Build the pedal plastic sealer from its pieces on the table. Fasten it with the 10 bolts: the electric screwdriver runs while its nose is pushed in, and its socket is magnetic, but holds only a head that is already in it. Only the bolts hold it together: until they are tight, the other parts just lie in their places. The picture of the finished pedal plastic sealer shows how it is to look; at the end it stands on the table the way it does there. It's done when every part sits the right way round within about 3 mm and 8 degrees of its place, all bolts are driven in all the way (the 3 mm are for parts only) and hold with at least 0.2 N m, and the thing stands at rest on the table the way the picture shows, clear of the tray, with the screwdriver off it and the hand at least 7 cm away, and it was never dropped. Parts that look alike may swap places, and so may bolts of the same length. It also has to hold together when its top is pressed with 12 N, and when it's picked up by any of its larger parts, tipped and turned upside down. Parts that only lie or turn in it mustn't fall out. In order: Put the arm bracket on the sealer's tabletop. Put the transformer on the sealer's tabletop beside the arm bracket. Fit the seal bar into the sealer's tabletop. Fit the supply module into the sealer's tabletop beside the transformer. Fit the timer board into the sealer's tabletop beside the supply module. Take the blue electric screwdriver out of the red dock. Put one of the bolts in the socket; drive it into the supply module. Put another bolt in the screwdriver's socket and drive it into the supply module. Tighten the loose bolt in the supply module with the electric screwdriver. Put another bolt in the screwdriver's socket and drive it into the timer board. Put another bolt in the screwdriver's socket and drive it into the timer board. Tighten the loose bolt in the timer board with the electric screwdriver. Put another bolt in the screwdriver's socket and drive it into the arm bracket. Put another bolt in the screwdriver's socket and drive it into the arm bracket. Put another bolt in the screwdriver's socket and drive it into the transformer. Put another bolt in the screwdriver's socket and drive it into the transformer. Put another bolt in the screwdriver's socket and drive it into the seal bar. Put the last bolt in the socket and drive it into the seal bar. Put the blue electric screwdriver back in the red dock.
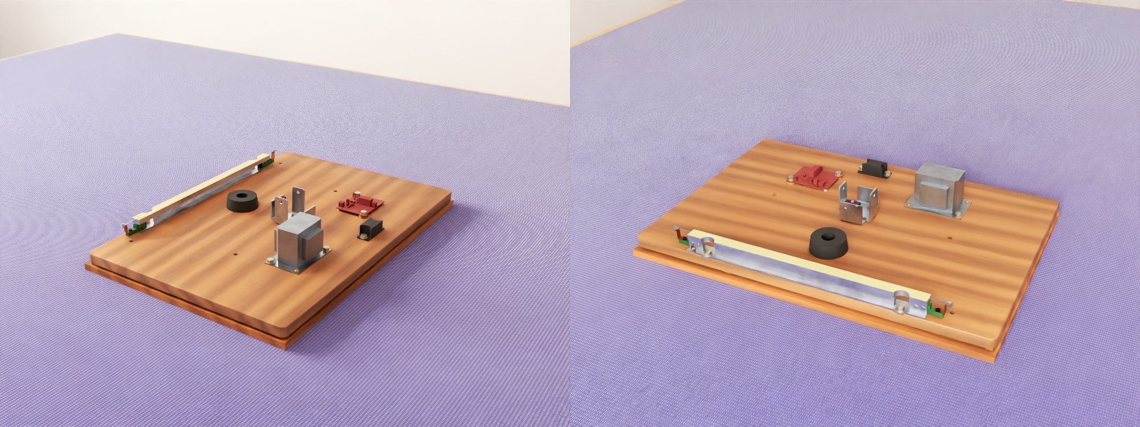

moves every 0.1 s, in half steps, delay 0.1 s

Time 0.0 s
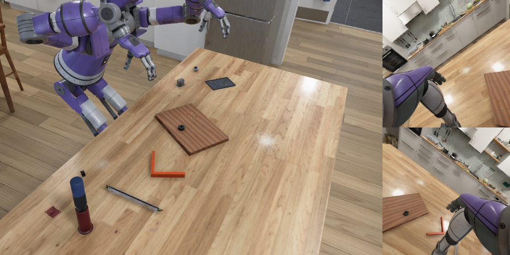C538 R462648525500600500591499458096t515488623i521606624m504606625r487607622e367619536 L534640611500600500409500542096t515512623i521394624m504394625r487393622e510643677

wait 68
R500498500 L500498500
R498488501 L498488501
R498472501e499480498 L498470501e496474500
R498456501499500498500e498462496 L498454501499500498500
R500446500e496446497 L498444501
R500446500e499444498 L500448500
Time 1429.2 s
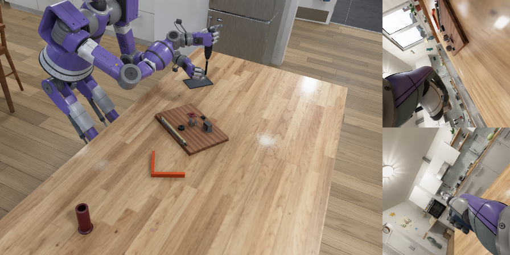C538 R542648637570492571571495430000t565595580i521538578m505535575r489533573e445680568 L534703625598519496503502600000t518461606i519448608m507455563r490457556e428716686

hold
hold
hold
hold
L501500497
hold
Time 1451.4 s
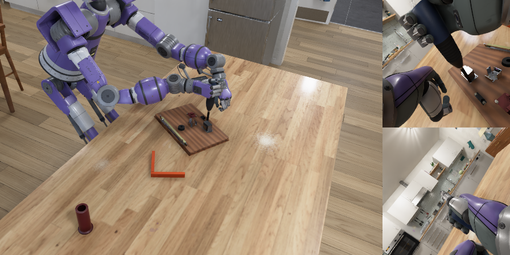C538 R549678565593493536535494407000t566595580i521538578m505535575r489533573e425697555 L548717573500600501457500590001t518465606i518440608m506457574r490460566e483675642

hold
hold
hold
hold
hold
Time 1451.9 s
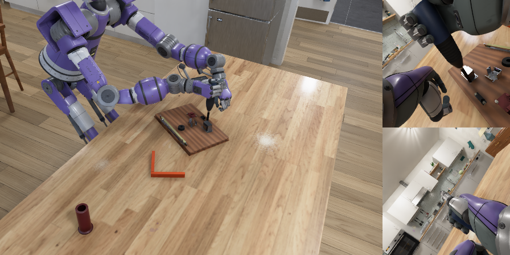C538 R549678565593493536535494407000t566595580i521538578m505535575r489533573e425697555 L548717573500600501457500590001t518465606i518440608m506457574r490460566e483675642

hold
hold
hold
hold
hold
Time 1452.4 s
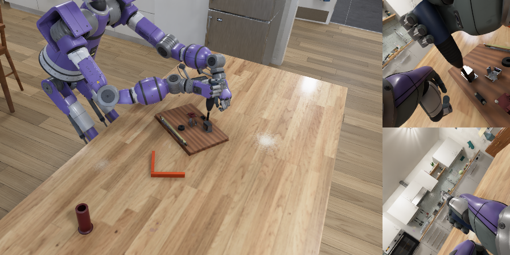C538 R549678565593493536535494407000t566595580i521538578m505535575r489533573e425697555 L548717573500600501457500590001t518465606i518440608m506457574r490460566e483675642

hold
R500508500i501502493m500503493r500501495
hold
hold
hold
hold
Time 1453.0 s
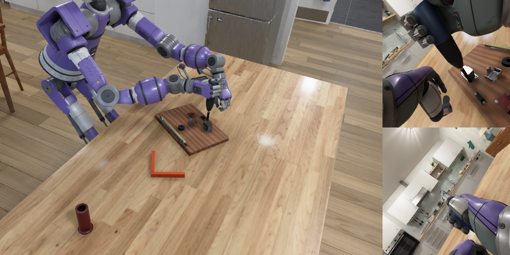C538 R549678565593494536535494407000t566595580i522537577m505535575r489533573e425697555 L548717573500600501457500590001t518465606i518440608m506457574r490460566e483675642

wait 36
R499506498 L501500506
R499502498 L499498516500498500500
R500498500 L496496536500494500500
R500494500 L492494556500492500500
R500488500 L492492576498492501500e495544574
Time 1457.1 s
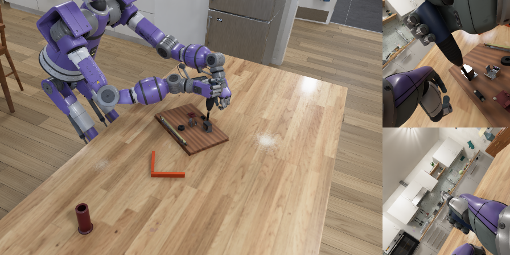C538 R549678565593494536535494407000t566595580i522537577m505535575r489533573e425697555 L547717578501600501455500589001t518465606i518440608m506457574r490460566e482681649

R500482500 L489490589499490503500
R498468501e505488488 L488488599501488502500
R498460501 L486488599501488502500
R497452499500498500500 L485490602500488500500e489522593
R495450503498496501500 L486492604501488502500
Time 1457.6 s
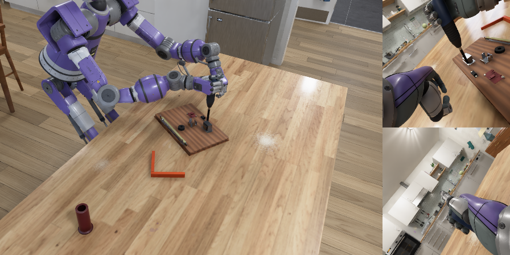C538 R549671565593492536535495407000t566595580i522537577m505535575r489533573e426694553 L545714602501600500446500584001t518465606i518440608m506457574r490460566e479690670

R484452508498490501500 L485494607501488502500
R472456516499484503500e486492469 L486496604498488501500
R464460518501478502500 L487504601498488501500
R460460523500476500500 L488512603498488501500
R465470520498478501500 L489518602499488498500
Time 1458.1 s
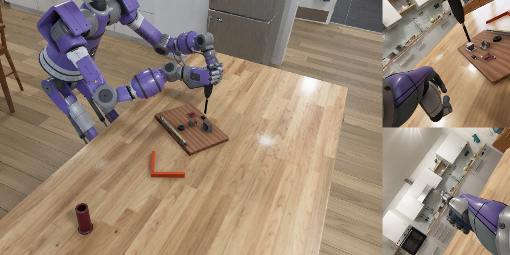C538 R542660568588492547547495412000t566595580i522537577m505535575r489533573e423692544 L541713628501600499438501578001t518465606i518440608m506457574r490460566e472694692

R474482515498484501500 L488524600499488498500
R486488507498490501500 L487526601497488499500
L486528599497488499500
R498498501 L486528599498488496500
L483528599498488496500
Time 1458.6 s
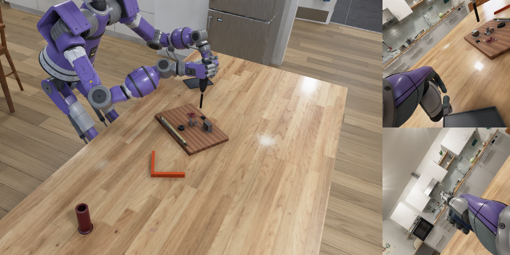C538 R538656571583492555555495417000t566595580i522537577m505535575r489533573e420690540 L538720654503600497430504571001t518465606i518440608m506457574r490460566e458695710

L484524591497488499500
R500498500 L489520580497490499500
L494516559499492498500
L496512540
L498506521
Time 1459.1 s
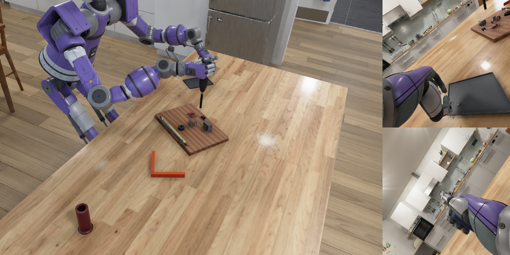C538 R537656571583492555555495417000t566595580i522537577m505535575r489533573e420690540 L535725674505600496424507564001t518465606i518440608m506457574r490460566e448694719

L499502507500498500500
hold
hold
hold
hold
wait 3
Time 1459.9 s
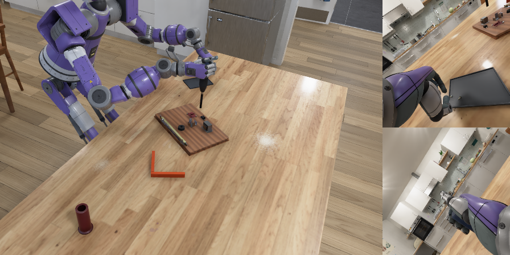C538 R537656571583492555555495417000t566595580i522537577m505535575r489533573e420690540 L535725676506600496423507564001t518465606i518440608m506457574r490460566e448694720

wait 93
L499502498500498500500i500501499
L496508497500490500500t500498499i500504498m500500499r500500498
L493516495500480500500t501496498i501505498m500500497r500500497
L491524491500470500500m500500497r500500497
L488528490500466500500t500501501i500498501m500499502r500500502e474534471
L487530488500464500500m500500502
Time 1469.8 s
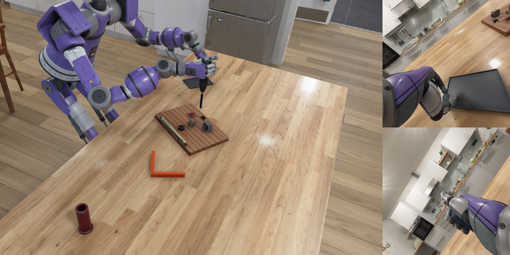C538 R537656571583492555555495417000t566595580i522537577m505535575r489533573e420690540 L533730674506600497413507548000t518462605i519444606m506457571r490460564e443699716

L490526489500470500500m500500502
L495524494500480500500m500500501
L497520499
L500514500
L500508500
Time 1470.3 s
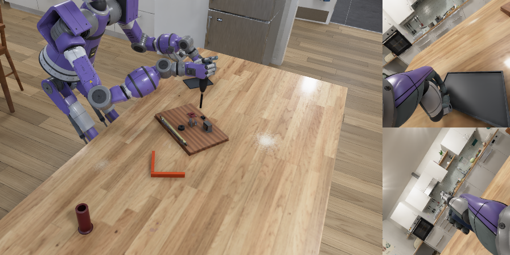C538 R537656571583492555555495417000t566595580i522537577m505535575r489533573e420690540 L532735673506600497406507534000t518464606i519441608m506457574r490460566e439704711

L500504500
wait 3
L500504500500498500500
hold
Lt499501501
Lt500497501i500504500
L498502501t500496500i500505500
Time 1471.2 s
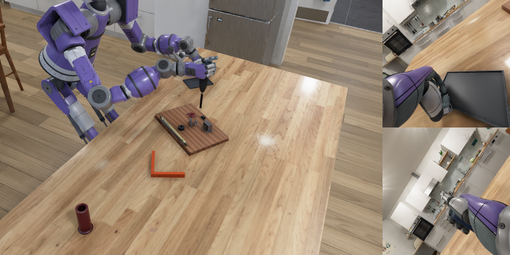C538 R537656571583492555555495417000t566595580i522537577m505535575r489533573e420690540 L532736673507600498406507533000t518464606i519441608m506457574r490460566e440704711

Li500505500
Lt500497500i501505500
L500502500t500501500i500501499
Lt500498499i501503498m500500499r500500498
Lt500497498i500504497m500500497r500500497
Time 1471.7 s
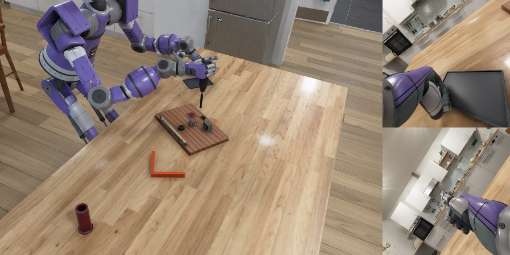C538 R537656571583492555555495417000t566595580i522537577m505535575r489533573e420690540 L532736673506600498406507533000t518460606i519447608m506457574r490460566e439704711

hold
Lm500500497r500500497
Li501503499m500500497r500500497
Lm500500497
Lm500500497r500500497e503492510
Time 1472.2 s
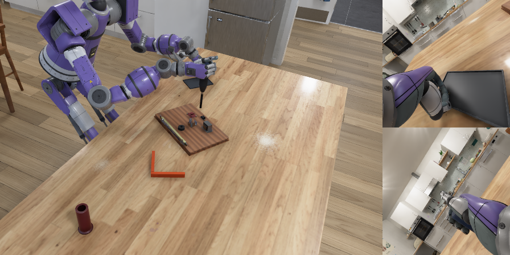C538 R537656571583492555555495417000t566595580i522537577m505535575r489533573e420690540 L532736673506600498406507533000t518459605i519447607m507457569r490459561e439704711

Lm500500497
Li500504498m500500497r500499498
Lm500499498r500499498
hold
L499498498m500499499r500499499
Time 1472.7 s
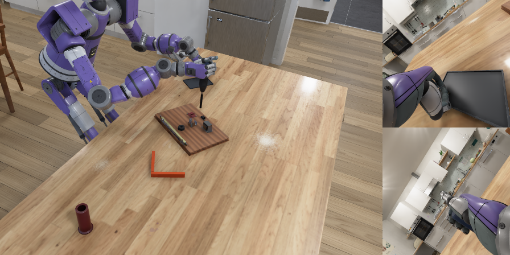C538 R537656571583492555555495417000t566595580i522537577m505535575r489533573e420690540 L532736673506600498406507533000t518459605i519447608m507456565r490459558e440703712

L497496499502498499500
L496496497502490499500
L495498496500480500500
L495498491500472500500
L495498491500468500500
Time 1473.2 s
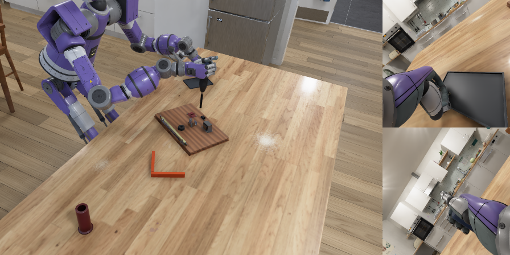C538 R537656571583492555555495417000t566595580i522537577m505535575r489533573e420690540 L531735672507600499403507524000t518459605i519448607m507455564r490458557e438706709

L494500492500466500500
L494500492500468500500
L493500490500468500500
L495498489503466501500
L494498492503466501500
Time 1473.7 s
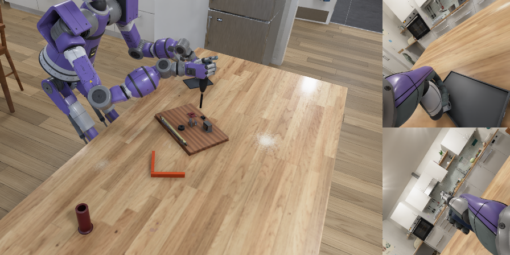C538 R537656571583492555555495417000t566595580i522537577m505535575r489533573e420690540 L530735670507600500400507495000t518459605i519448607m507455564r490458557e437711698

L495498494500466500500
L495500494500468500500
L495500494500468500500
L495500494502468499500
L495500494502468499500
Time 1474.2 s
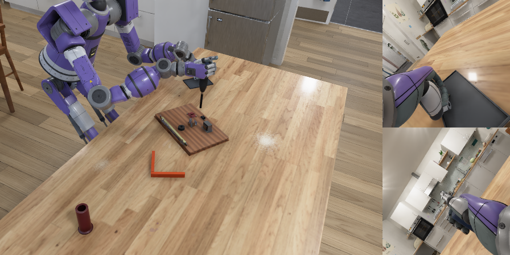C538 R537656571583492555555495417000t566595580i522537577m505535575r489533573e420690540 L528735668506600502406507466000t518459605i519448607m507455564r490458557e437714687

L496500493501468502500
L496500493501466502500e515502468
L496500493500466500500e520498481
L495500494500468500500e520498486
L495500494500468500500
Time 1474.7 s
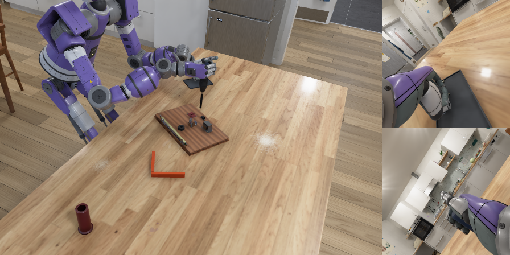C538 R537656571583492555555495417000t566595580i522537577m505535575r489533573e420690540 L527735667505600504420507440000t518459605i519448607m507455564r490458557e441714680

L495500491500468500500
L495500491500468500500
L496500493501466502500
L497500495501466502500
L496500493500468500500
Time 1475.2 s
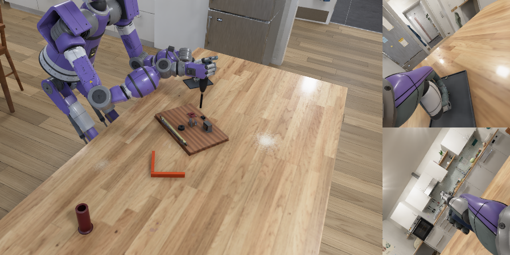C538 R537656571583492555555495417000t566595580i522537577m505535575r489533573e420690540 L526735665503600506441506419000t518459605i519448607m507455564r490458557e445714670

L495500494500468500500
L496500493500470500500i500502499m500500501
L497502495500474500500t500501500i500499499m500500502r500501503
L498502496501482502500t500504501i499494500m500501507r500501505
L499500498t500506501i499493500m500501505r500501506
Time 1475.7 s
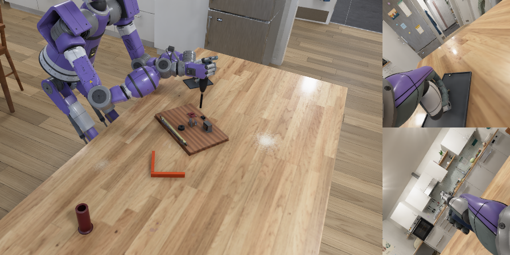C538 R537656571583492555555495417000t566595580i522537577m505535575r489533573e420690540 L525735663502600506464506407000t517460605i519447607m507456566r490458559e448712662

L500500500500498500500r500501506
Lm500500502
hold
L500498500m500500502
L500494500m500500502
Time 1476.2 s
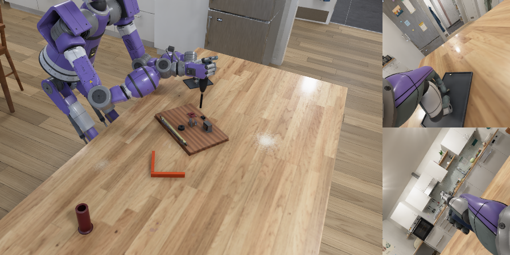C538 R537656571583492555555495417000t566595580i522537577m505535575r489533573e420690540 L525735663502600506466506406002t518465606i518441608m507457571r490460566e448712662

L500486500m500500502e508496507
L501480502500506500500m500500502
L501478502500518500500
L500482500500532500500
L499486503500544500500
